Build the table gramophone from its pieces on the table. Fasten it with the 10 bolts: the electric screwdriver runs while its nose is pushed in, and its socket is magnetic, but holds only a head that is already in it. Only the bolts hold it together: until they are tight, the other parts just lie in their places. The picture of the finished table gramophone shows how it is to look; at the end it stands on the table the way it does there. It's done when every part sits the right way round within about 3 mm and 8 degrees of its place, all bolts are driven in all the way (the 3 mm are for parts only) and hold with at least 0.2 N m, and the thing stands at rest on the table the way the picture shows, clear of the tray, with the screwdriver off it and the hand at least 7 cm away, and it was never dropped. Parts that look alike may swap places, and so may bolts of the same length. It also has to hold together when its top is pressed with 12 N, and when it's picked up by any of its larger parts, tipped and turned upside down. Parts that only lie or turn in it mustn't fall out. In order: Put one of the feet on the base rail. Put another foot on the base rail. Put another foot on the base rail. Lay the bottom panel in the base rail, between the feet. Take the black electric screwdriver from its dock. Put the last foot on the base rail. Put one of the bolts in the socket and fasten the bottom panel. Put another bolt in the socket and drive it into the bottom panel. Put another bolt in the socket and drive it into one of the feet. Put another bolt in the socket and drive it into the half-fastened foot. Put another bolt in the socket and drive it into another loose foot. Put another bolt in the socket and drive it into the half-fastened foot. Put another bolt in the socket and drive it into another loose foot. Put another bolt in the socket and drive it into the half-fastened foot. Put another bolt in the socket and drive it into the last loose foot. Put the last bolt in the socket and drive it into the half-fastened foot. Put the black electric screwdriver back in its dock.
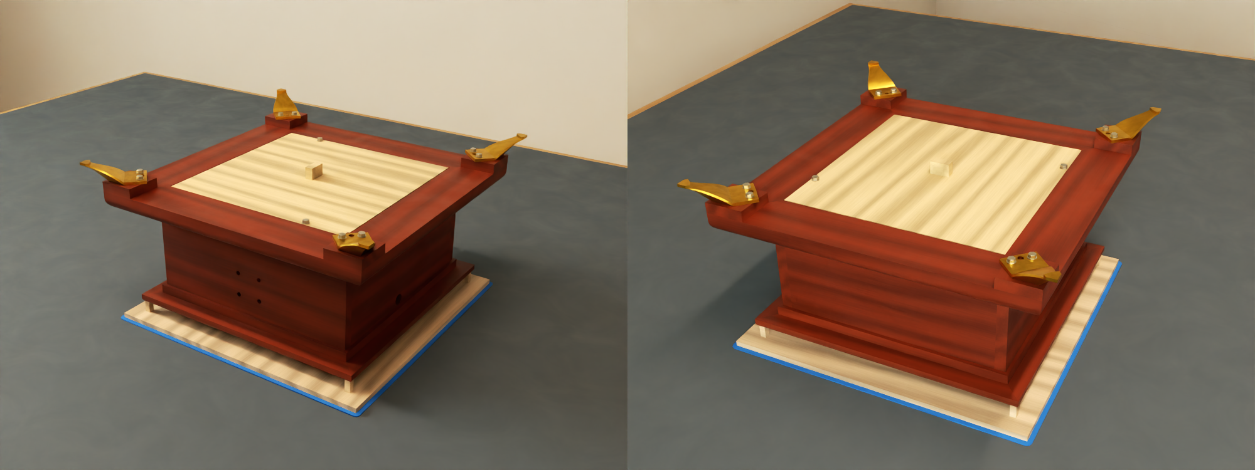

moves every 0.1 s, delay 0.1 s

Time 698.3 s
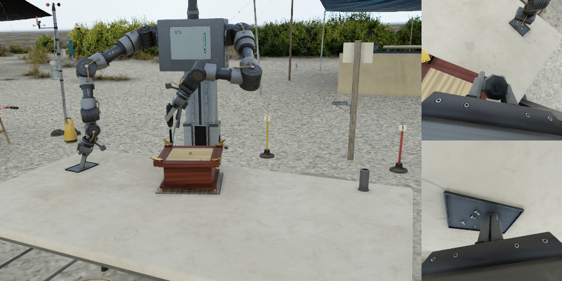C514 R327668774466594500502500400002e339544795 L443600746442581495492500600031e543551736

R504491497498501499500 L500504500
R510483492495503497500 L500505500
R519478487492505494500 L501504500
R531477480488508491500 L501505500
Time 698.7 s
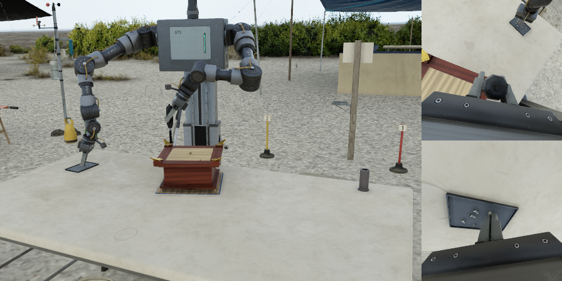C514 R331662771469595495498494400002e335539797 L443602746442581495492500600031e544552737

R540478475486510488500 L501505500
R545479471484511485500 L500505500
R547480470484511484500
R547481471485512483500
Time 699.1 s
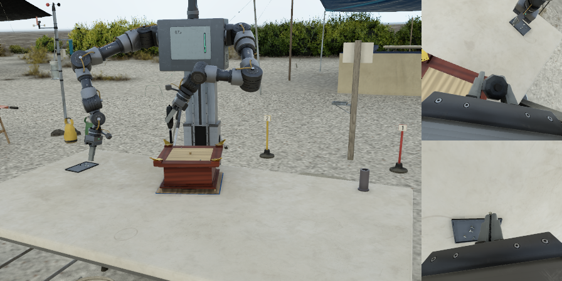C514 R348653760485596478481475405002e331535802 L443602746442581495492500600031e544552737

R547480471486512482500 L501504501
R545479471486511481500
R545477470487511481500
R546477470488510480500e500502502 L500504500
